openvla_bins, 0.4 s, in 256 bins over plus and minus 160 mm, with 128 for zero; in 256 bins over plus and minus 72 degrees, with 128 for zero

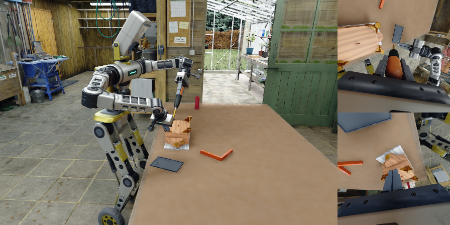R -8 89 1264, 25 57 78, -91 -15 39, 2. L 63 -104 1367, -24 92 -30, -33 -37 -87, 34. Base. Camera 646, 0 -95 -32

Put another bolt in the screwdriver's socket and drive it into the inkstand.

132 130 141 130 127 125 0 123 140 126 124 130 130 55 128 128 128
